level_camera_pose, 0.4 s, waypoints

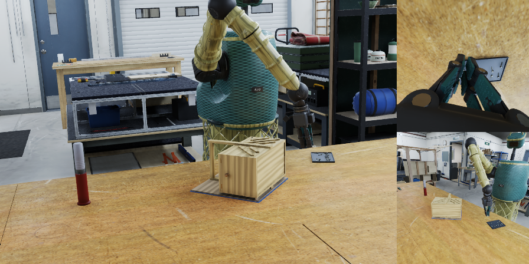R 447 539 2034, 17 98 5, 48 -13 87, 6. Base. Camera 626, -1 22 97, 100 5 0
R612635758517598505548487587006 B500500500

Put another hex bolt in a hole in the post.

R603625745536593509573466560000
